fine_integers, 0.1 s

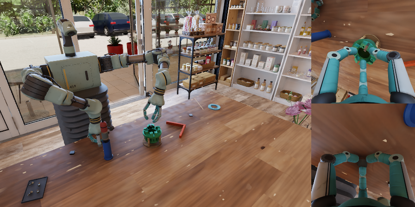R 372 -16 766, 1 0 -100, 20 -98 0, 21, tips 0 -20 132, 15 8 131, -16 8 132. L 507 260 899, -1 -34 -94, -51 81 -29, 34, tips 0 25 147, 21 -12 146, -22 -12 147. Base. Camera 1252 -254 1460, -72 52 -46, 59 81 -1
37210,-1588,76644,31242,3192,108,2098,0,-1995,13212,1540,763,13146,-1645,809,13159,50671,25962,89921,7924,-28936,5101,3376,0,2462,14689,2128,-1250,14626,-2213,-1233,14684,0,0,0

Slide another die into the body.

36909,-1463,79330,31247,3055,89,582,0,-599,12122,407,-143,12419,-327,-138,12230,50442,25700,90163,6992,-29283,5263,3334,0,2510,14652,2134,-1266,14622,-2229,-1229,14679,0,0,0
